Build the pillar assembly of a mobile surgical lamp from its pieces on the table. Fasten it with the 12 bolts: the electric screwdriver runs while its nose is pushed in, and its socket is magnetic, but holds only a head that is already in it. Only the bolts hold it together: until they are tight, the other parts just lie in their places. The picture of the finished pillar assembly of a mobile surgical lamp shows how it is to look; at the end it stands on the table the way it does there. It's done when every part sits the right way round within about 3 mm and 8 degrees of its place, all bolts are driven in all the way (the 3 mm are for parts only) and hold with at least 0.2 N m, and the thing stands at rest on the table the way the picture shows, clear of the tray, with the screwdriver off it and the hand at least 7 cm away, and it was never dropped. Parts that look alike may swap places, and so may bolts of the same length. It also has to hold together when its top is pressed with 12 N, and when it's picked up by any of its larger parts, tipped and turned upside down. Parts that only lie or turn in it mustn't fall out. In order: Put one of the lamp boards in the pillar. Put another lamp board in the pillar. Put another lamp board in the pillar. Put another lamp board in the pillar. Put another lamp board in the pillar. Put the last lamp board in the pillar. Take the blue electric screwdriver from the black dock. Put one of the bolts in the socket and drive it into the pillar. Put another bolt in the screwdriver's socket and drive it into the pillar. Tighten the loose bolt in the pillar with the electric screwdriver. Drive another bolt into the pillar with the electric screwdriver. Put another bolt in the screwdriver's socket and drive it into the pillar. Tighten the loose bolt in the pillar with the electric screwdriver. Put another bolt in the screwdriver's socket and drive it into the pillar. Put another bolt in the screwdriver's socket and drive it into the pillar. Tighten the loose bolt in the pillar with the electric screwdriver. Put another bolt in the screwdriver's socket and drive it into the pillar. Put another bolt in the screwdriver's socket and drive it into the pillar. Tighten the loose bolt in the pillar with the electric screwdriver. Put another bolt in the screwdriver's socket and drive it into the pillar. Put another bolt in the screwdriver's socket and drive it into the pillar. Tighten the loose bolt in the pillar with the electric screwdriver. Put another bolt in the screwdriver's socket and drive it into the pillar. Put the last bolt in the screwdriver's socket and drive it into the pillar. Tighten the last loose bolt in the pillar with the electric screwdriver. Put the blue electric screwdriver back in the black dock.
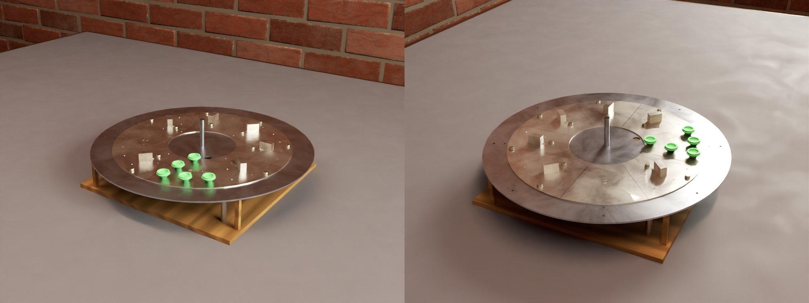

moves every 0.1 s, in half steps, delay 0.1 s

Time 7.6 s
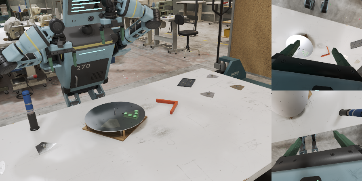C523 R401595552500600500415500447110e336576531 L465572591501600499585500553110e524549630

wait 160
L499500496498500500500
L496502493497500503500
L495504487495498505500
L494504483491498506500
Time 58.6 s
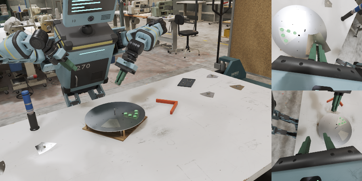C523 R413595542548583528570483431043e314571543 L469620545455584470421478558007e529560628

R398500494481522551500 L496558499534496448500
R411498497479522546496 L496562499529496455500
R426498500481518537500 L496558501520498469500
R442498498486514530500 L498550500511500483500
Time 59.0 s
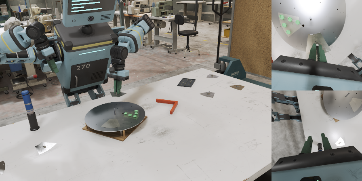C523 R390595541517598510560497420032e310570546 L468634544492599493415496552007e508554612

R459498501490510521500 L500536500505500493500
R476500503493506514500 L500524502
R488500501 L500512500
R496498501498500502503
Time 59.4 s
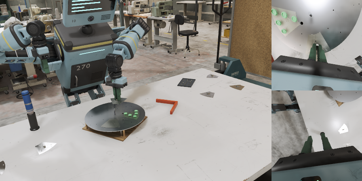C523 R381595541502600500553499415032e309570547 L468642545500600499414501551007e503558608

L498502500
R500500500
R500500500500500500496
hold
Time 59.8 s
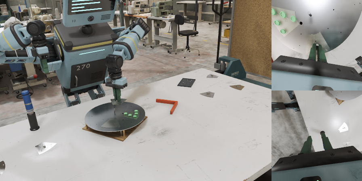C523 R380595541501600500553499415035e309570547 L468643545500600498414500551007e503558607

hold
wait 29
L500506500
L500514500500498500500
L500520500
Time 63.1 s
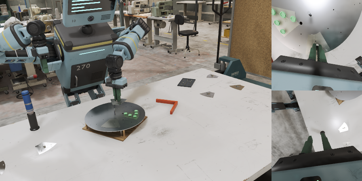C523 R380595541501600500552499415031e309570547 L468643545499600498414500552007e503558607

L502522500
L502520500
L500516500
L500512500
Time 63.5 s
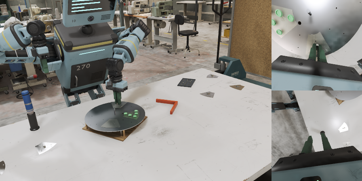C523 R380595541501600500552499415031e309570547 L468648545500600498414500551007e503561606

L500512500
L500510498
L500506498
L499502496
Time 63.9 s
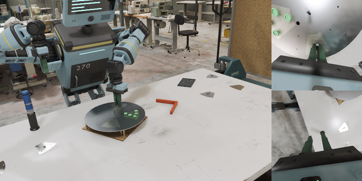C523 R380595541501600500552499415031e309570547 L468650545499600498414500551007e503562606

L499502494
hold
L499502496
hold
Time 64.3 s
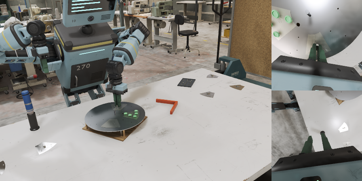C523 R380595541501600500552499415031e309570547 L468650544499600499414500551007e503563605

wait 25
L502502500
L502502500500498500500
hold
hold
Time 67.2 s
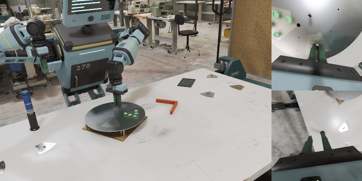C523 R380595541501600500552499415031e309570547 L468650543499600499413500550007e503563605

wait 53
L500502500500500500514
hold
L500502500
hold
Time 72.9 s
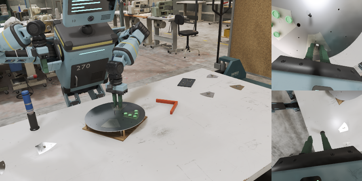C523 R380595541501600500552499415031e309570547 L468651543499600499413500550021e503563605

L500498500
L500488500e497488503
L500472500
L500454502
L504440507
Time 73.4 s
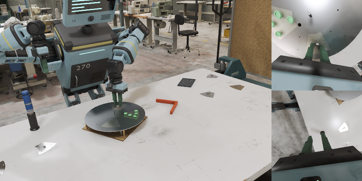C523 R380595541501600500552499415031e309570547 L468648543499600499413500550021e502561606

L513434522
L523436538
L536448560e557468553
L543458575e575486563
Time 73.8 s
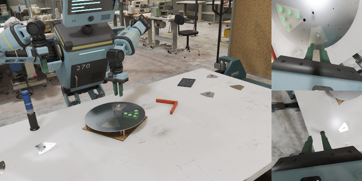C523 R380595541501600500552499415031e309570547 L470634548500600498413501550021e506553612

L550460579502498500500e575490570
L550460579e571496572
L546460580e566498576
R500502500 L547462582e567508580
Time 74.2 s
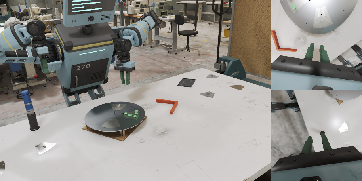C523 R380595541501600500552499415031e309570547 L481625564500600498413501549021e522550627

L549464583e563518582
L551466585e560528587
L551466583502498500500e555538584
L551464581
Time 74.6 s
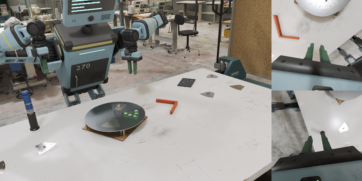C523 R380595541501600500552499415031e309570547 L491617583500600498413501549021e536553646

L550464579e536530582
L548462578502500500506
L550464579
R500500500 L548466580
